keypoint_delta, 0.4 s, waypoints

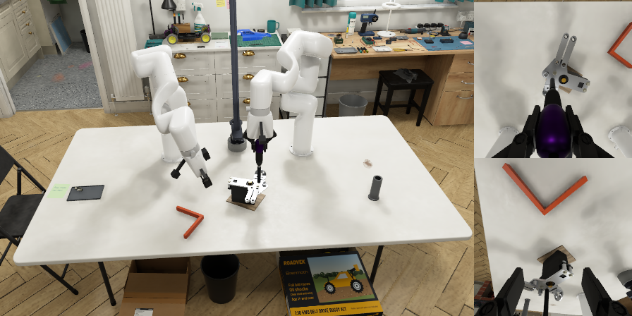R -147 983 1265, 27 96 12, -40 0 92, 80. L 75 885 1340, 0 100 -3, -100 0 -6, 35. Camera 1938, -1 58 82, 100 2 0

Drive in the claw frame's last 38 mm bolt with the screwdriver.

R500500500 L500504500536500502465500498
